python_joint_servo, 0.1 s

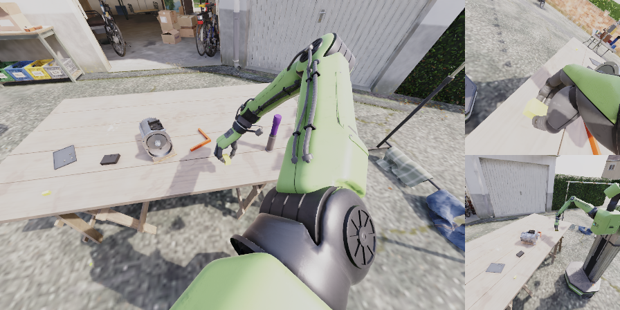R joints -50 116 94 39 68, 413 -364 119, -5 10 -99, 45 89 7, 22, tips 15 28 124, 24 65 125, 6 66 125, -10 42 56. Torso joints 664. Base. Head -48 50. Camera 102 -58 655, 43 -48 -77, -74 -67 0
arm.servo_j([-0.875, 2.024, 1.637, 0.686, 1.192])
arm.gripper.move(0.022)
arm.move_thumb(0.015, 0.028, 0.124)
arm.move_index(0.024, 0.065, 0.125)
arm.move_middle(0.006, 0.066, 0.125)
arm.move_ring(-0.010, 0.042, 0.056)
torso.move(0.664)
base.move(0.000, 0.000, 0.000)
head.move(-0.838, 0.871)

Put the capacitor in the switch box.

arm.servo_j([-0.877, 2.027, 1.620, 0.696, 1.195])
arm.gripper.move(0.007)
arm.move_thumb(0.015, 0.035, 0.122)
arm.move_index(0.023, 0.062, 0.124)
arm.move_middle(0.006, 0.062, 0.124)
head.move(-0.836, 0.872)
